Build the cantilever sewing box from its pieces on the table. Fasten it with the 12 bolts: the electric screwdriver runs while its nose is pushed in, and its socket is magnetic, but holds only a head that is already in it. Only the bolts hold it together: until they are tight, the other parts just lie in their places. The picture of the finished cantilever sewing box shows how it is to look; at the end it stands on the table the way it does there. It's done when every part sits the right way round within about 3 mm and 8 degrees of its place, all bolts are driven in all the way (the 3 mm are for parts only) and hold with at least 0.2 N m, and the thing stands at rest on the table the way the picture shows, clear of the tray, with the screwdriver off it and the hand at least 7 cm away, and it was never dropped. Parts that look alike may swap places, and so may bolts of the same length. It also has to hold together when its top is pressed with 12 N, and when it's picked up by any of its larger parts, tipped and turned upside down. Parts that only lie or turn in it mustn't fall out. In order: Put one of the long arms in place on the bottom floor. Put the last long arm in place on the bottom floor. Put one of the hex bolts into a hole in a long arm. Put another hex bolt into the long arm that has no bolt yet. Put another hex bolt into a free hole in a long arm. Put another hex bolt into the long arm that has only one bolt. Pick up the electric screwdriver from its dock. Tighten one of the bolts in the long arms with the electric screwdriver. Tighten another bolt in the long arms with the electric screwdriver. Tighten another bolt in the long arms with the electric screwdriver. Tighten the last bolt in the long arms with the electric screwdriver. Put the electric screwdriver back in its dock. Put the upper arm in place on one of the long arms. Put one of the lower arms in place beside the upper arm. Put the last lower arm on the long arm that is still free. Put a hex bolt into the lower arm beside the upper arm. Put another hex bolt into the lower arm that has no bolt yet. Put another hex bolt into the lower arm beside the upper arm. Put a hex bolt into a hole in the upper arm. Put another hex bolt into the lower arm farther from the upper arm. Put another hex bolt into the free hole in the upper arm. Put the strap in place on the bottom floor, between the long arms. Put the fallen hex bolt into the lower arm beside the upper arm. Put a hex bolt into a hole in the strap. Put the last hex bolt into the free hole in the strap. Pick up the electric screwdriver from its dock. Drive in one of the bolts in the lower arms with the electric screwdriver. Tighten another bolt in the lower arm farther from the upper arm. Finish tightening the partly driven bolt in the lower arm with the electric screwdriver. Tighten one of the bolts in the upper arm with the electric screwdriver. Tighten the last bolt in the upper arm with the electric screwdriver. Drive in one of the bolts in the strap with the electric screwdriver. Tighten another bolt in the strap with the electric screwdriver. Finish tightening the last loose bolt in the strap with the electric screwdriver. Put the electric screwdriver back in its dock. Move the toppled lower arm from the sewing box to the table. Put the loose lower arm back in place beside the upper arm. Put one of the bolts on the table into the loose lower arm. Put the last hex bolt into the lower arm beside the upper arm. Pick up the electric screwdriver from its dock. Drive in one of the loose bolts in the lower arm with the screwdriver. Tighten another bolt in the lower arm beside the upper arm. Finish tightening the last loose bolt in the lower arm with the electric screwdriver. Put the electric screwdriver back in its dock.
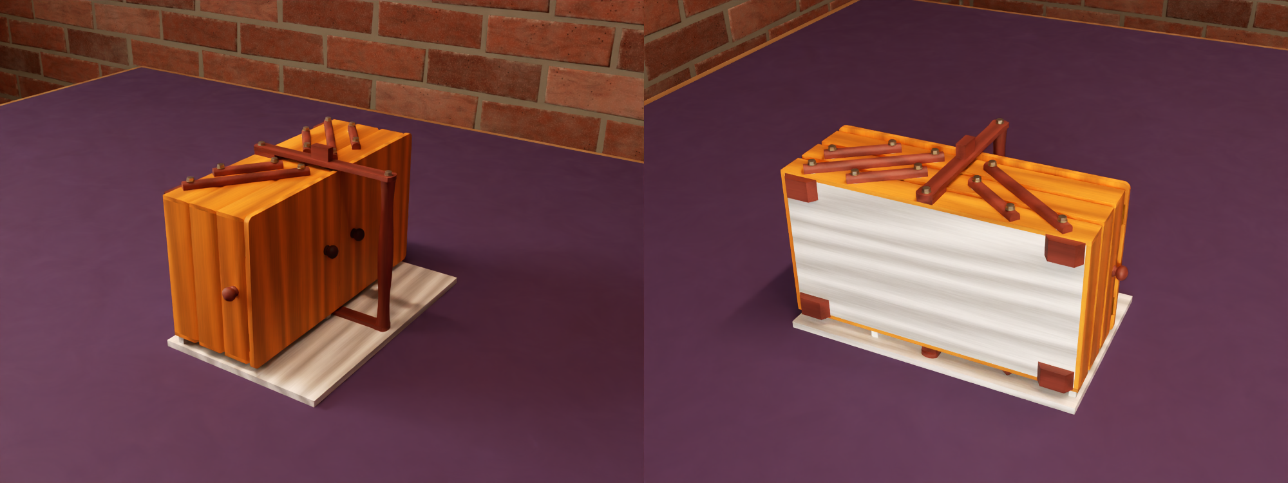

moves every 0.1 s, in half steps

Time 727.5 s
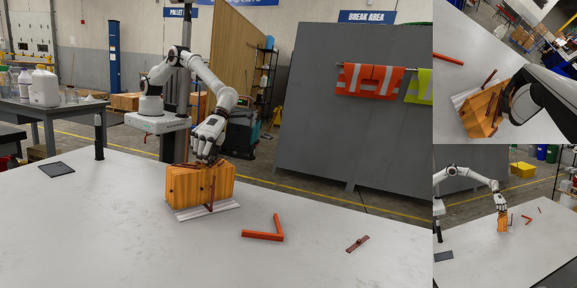C517 R501587471496600493454493412000t523555655i527576657m509562605r486557594l470555585e451488581

Rt501504500
R498496501t501501499i500498499
R498492501t502504497i501495497m500500497r500501497l500501497
R499488502t502507495i502492495m500499495r500500496l501500496
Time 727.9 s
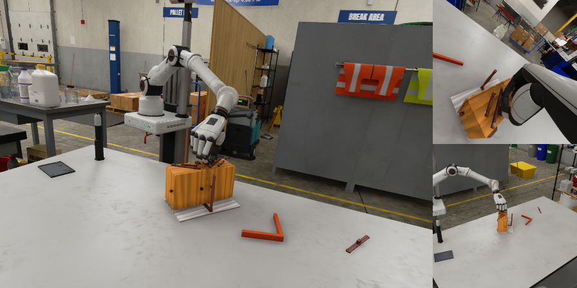C517 R501586471496600494454493412000t524556655i527574656m509562605r486557593l470555584e451488581

R499484502r500500496l501501496
R499484502t501507497i501494497m500500495r500500496l501501496
R498488501t500504498i499497499m500500496r500500496l500500496
R498492501t500503499i499498499m500500496r500501496l500500497
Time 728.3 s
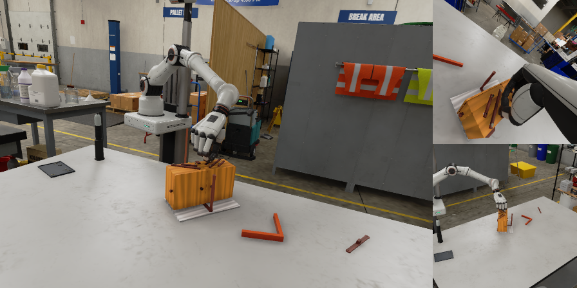C517 R501583471496600493454492412000t524557654i527573656m509562597r486557587l471556578e451487581

Rm500500498l499501499
Rr500501499
Rm500500501r500501501
R499498502r500500501l500500501
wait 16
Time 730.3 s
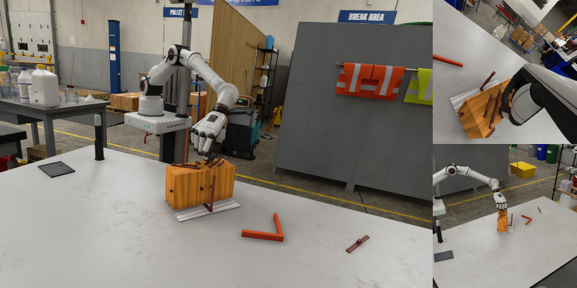C517 R501583471496600493454492412000t524557654i527574656m509562597r486558586l470557578e451487581

R498486501
R496470501
R479462501500504500500
R456468501501510502500
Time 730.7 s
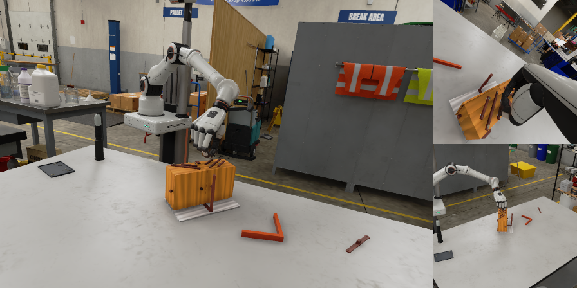C517 R499578471496600493453492412000t524557654i527574656m509562597r486558586l470557578e449484582

R436476500501516504500
R423482503501518504500
R411488508503522505500
R402492512503524505500
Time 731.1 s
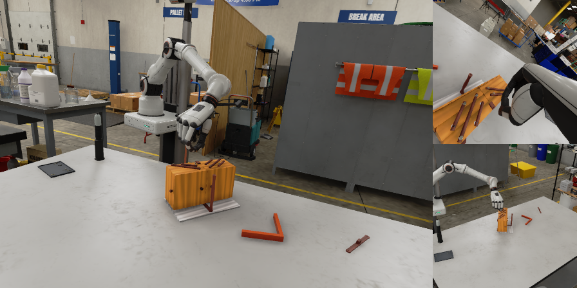C517 R485575471493600494443492418000t524557654i527574656m509562597r486558586l470557578e444479583

R399498513503524503500
R397502517503526503500
R398506517503526505500
R400510520503526505500
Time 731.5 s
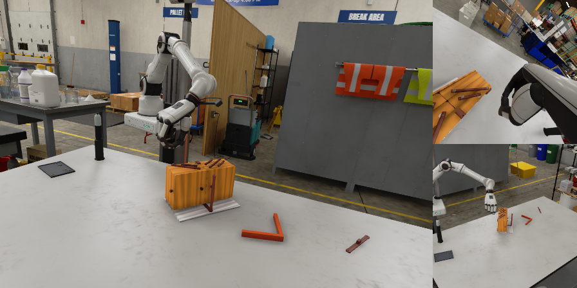C517 R460575475491600498427492432000t524557654i527574656m509562597r486558586l470557578e436473583

R401514522503528503500
R399518522501528502500
R397520521501528502500
R400520520501528502500
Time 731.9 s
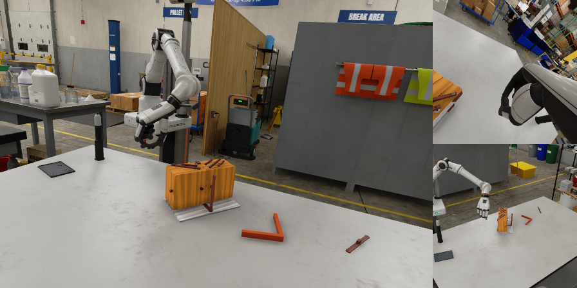C517 R439579479490600500415492448000t524557654i527574656m509562597r486558586l470557578e429470583

R402522520500530500500
R404526521500530500500
R405528523498528499500
R405532525498530499500
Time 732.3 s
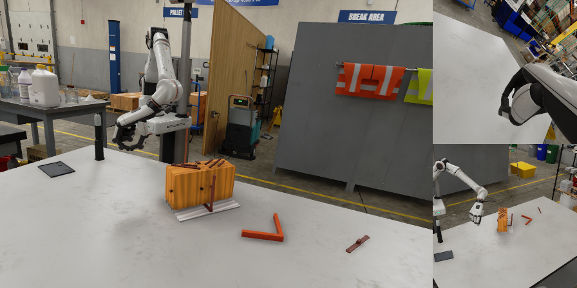C517 R417585484492600502405493468000t524557654i527574656m509562597r486558586l470557578e422469581

R405532525496530501500
R404534527496530501500
R405534525494530498500
R407534524494532498500
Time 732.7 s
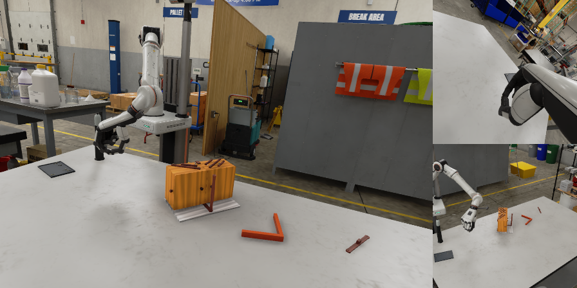C517 R399592488493600500401493488000t524557654i527574656m509562597r486558586l470557578e415469578

R407532524494532500500
R408532522492530500500
R403532523490530499500
R401532524489530501500
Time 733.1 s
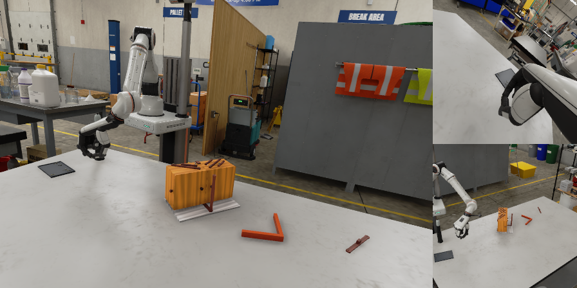C517 R379600492494600496401495512000t524557654i527574656m509562597r486558586l470557578e407471575

R403532524489530501500
R407532525489530501500
R408530528489530501500
R410528528489528501500
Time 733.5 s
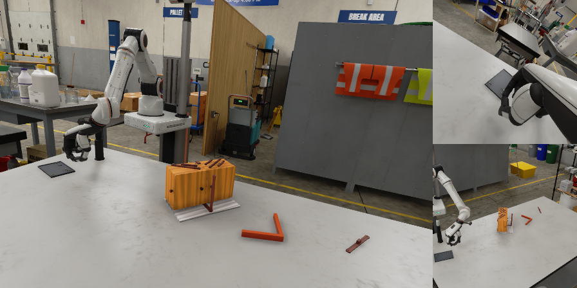C517 R355608498493599488408498538000t524557654i527574656m509562597r486558586l470557578e397475572

R418528528489526503500
R425526526489524503500
R437524521491520502500
R446524519493516502500
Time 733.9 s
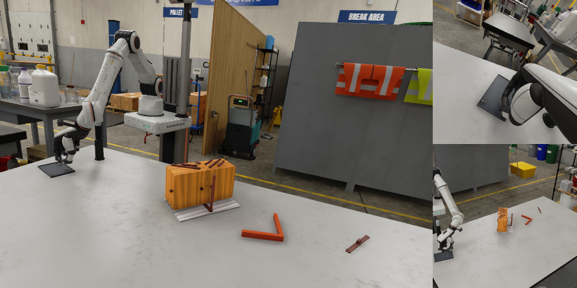C517 R338615503489598482416501554000t524557654i527574656m509562597r486558586l470557578e388478570

R461522515495512503500
R475524510495508503500
R488516505
hold
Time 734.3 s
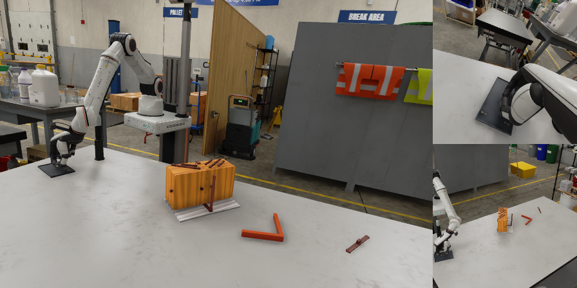C517 R331620505487597480420502560000t524557654i527574656m509562597r486558586l470557578e385481568

hold
hold
hold
hold
R499502502
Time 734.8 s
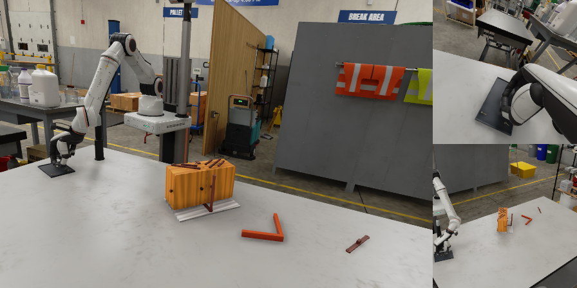C517 R331620505487597480420501559000t524557654i527574656m509562597r486558586l470557578e385481568

R498504501
R498506501
R499506502
R499504502
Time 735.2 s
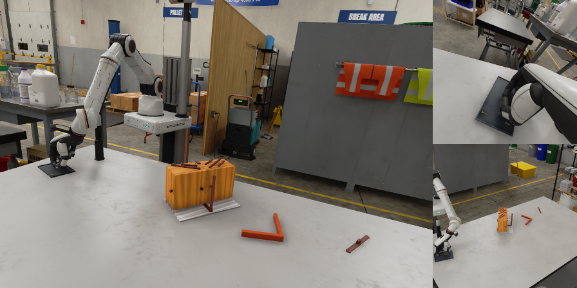C517 R331622505487597480420501559000t524557654i527574656m509562597r486558586l470557578e385482568

R499504502
hold
hold
hold
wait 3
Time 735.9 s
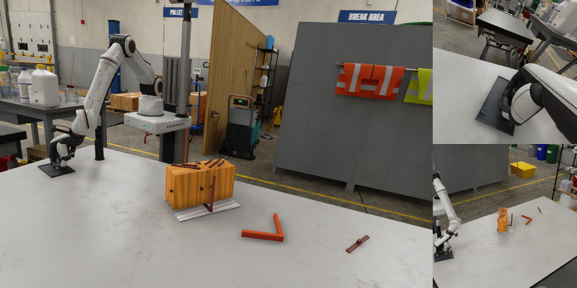C517 R331622505487597480420501559000t524557654i527574656m509562597r486558586l470557578e385483567

Rt500501499i500499499
Rt500499500i500501500
hold
Rt500498500i500502500
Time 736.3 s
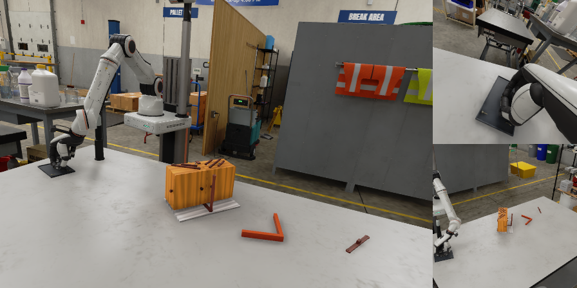C517 R331622505487597480420501559000t524556654i527574656m509562597r486558586l470557578e385483567

Rt500497500i499503500
Rt500496500i499506500m500500503r500500503l500499502
Rt500498500
Ri499503501m500499505l500500502
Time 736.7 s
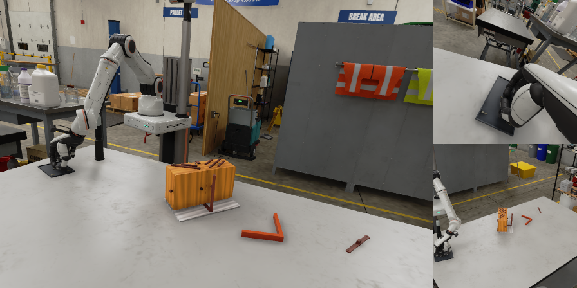C517 R331622505487597480420501559000t524552654i526580656m509562600r486558589l470556580e385483567

R499496502i500501501m499500503r500500503l500500502
R499492502m499500503r500500503l500500502
R504486507m500501503r500499504l500499504
R512484518
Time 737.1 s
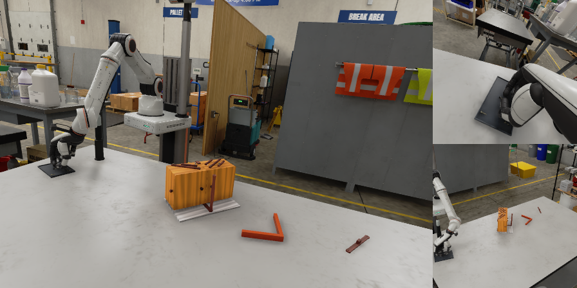C517 R332620506487597480420501559000t524553654i526581657m509561604r486558593l470556583e385481568

R518486525
R520492528
R513496520
hold
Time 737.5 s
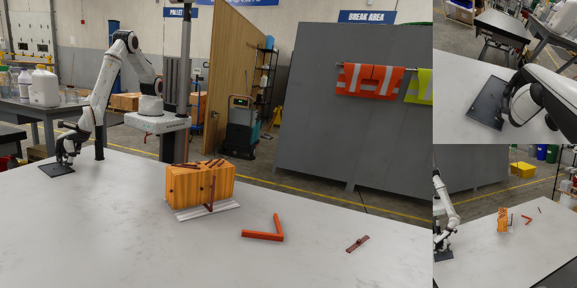C517 R335619510487597480420501559000t524553654i526581657m509562605r486557594l469555585e387478570

hold
hold
hold
hold
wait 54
